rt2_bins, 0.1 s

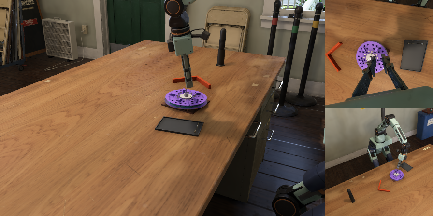R 559 -54 120, -11 -21 -97, -48 87 -14, 22. Base. Camera 156 946 509, 41 -81 -42, -89 -46 1

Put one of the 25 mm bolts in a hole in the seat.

0 122 138 129 118 135 145 215 128 128 128
